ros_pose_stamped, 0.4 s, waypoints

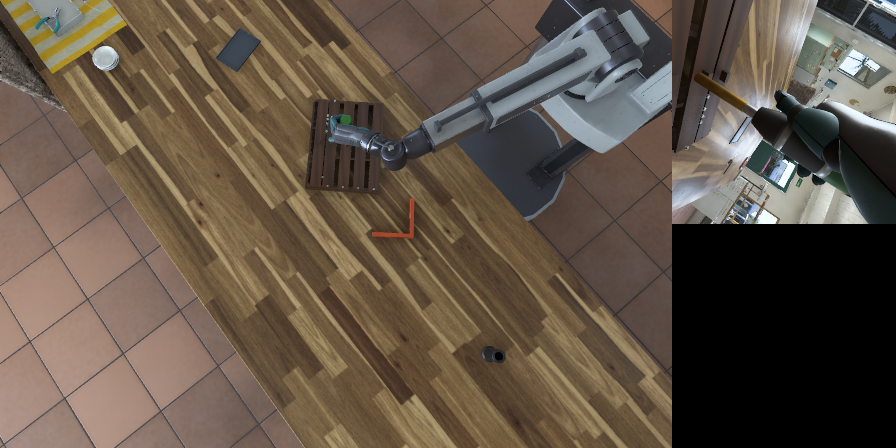R 647 -351 202, -42 -87 -27, 91 -40 -11, 0, tips 64 97 78, 21 43 87, 5 34 82, -11 34 77, -28 41 73. Base. Camera 1005 122 1434, -11 -17 -98, -79 61 -2
pose: {position: {x: 0.6474, y: -0.3505, z: 0.2018}, orientation: {x: 0.648, y: 0.462, z: -0.531, w: 0.292}}
gripper: {position: 0.0000}
thumb: {thumb_x: 0.0645, thumb_y: 0.0965, thumb_z: 0.0784}
index: {index_x: 0.0212, index_y: 0.0430, index_z: 0.0873}
middle: {middle_x: 0.0049, middle_y: 0.0341, middle_z: 0.0817}
ring: {ring_x: -0.0112, ring_y: 0.0338, ring_z: 0.0773}
little: {little_x: -0.0275, little_y: 0.0412, little_z: 0.0735}
base: {forward: 0.0000, left: 0.0000, turn_left: 0.000}

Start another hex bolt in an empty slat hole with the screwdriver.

pose: {position: {x: 0.6408, y: -0.4368, z: 0.1934}, orientation: {x: 0.641, y: 0.475, z: -0.523, w: 0.301}}
thumb: {thumb_x: 0.0649, thumb_y: 0.0955, thumb_z: 0.0794}
index: {index_x: 0.0213, index_y: 0.0404, index_z: 0.0810}
middle: {middle_x: 0.0050, middle_y: 0.0337, middle_z: 0.0739}
ring: {ring_x: -0.0114, ring_y: 0.0337, ring_z: 0.0719}
little: {little_x: -0.0274, little_y: 0.0405, little_z: 0.0716}
